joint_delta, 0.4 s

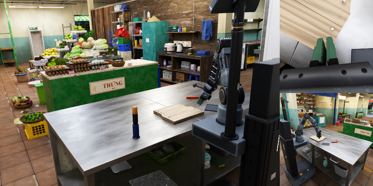R joints 33 23 129 59 33 55, 422 -132 851, 38 31 -87, 64 -77 1, 6. Torso joints 455. Base. Camera -700 1111 1415, 81 -51 -28, -54 -84 -4

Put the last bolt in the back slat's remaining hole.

R308434548253421873494 B500500500
